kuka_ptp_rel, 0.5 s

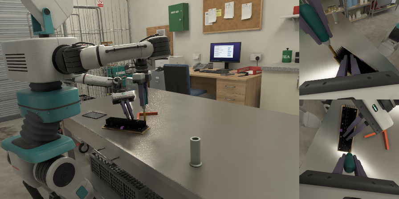R joints 98 50 -102 107 -87 83 -44, 444 -229 150, 0 0 -100, 98 18 0, 30. L joints 65 7 -85 63 -63 63 -80, 408 -152 68, -39 -67 -64, -86 50 0, 12. Torso joints 357. Base. Camera -490 -983 472, 77 59 -25, 59 -80 -6

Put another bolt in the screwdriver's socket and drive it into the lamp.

R: PTP_REL {A1 -0.94, A2 -0.03, A3 -0.35, A4 -0.16, A5 -0.81, A6 -0.83, A7 -0.05}
R: GRIP(0.0)
L: PTP_REL {A1 0.00, A2 -0.12, A3 0.02, A4 -0.26, A5 0.05, A6 0.10, A7 -0.10}
